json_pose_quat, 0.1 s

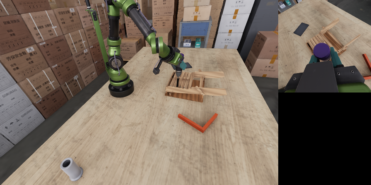R 280 -235 199, 72 19 -67, 25 -97 0, 38. Camera -134 -724 504, 27 76 -60, 91 -40 -10
{"arm": {"position": [0.280, -0.235, 0.199], "rotation": [0.053, -0.906, -0.115, -0.405], "gripper": 0.038}}

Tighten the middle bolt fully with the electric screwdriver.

{"arm": {"position": [0.279, -0.235, 0.195], "rotation": [0.053, -0.906, -0.115, -0.404], "gripper": 0.000}}
